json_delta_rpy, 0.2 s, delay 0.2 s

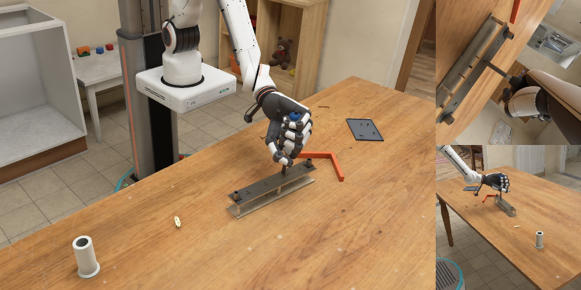R 722 -222 163, 48 -86 -19, 84 51 -21, 0, tips 49 91 145, 29 59 91, 8 55 93, -14 51 86, -32 48 81. Base. Camera 1178 -887 717, -60 58 -55, 69 72 1

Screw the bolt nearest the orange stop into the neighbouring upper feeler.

{"arm": {"position": {"x": 0.5, "y": -0.5, "z": 0.2}, "rotation": {"roll": 0.1, "pitch": -0.1, "yaw": -0.5}}}
